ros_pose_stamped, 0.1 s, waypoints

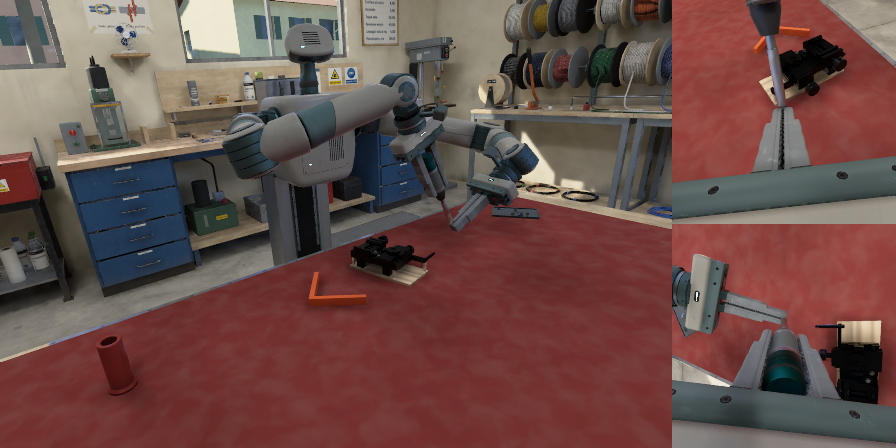R 611 12 218, 7 42 -90, 2 -91 -42, 34. L 622 77 101, -15 -82 -56, -98 18 0, 3. Base. Camera 1245 -705 481, -79 51 -35, 57 82 -7
right_pose: {position: {x: 0.6108, y: 0.0118, z: 0.2179}, orientation: {x: -0.976, y: -0.001, z: -0.034, w: 0.217}}
right_gripper: {position: 0.0336}
left_pose: {position: {x: 0.6222, y: 0.0771, z: 0.1009}, orientation: {x: 0.568, y: -0.677, z: 0.301, w: 0.360}}
left_gripper: {position: 0.0026}
base: {forward: 0.0000, left: 0.0000, turn_left: 0.000}

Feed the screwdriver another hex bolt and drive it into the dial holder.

right_pose: {position: {x: 0.6085, y: 0.0133, z: 0.2164}, orientation: {x: -0.977, y: -0.001, z: -0.032, w: 0.211}}
right_gripper: {position: 0.0000}
left_pose: {position: {x: 0.6229, y: 0.0775, z: 0.1026}, orientation: {x: 0.568, y: -0.674, z: 0.302, w: 0.363}}
left_gripper: {position: 0.0002}
base: {forward: 0.0003, left: 0.0000, turn_left: 0.000}
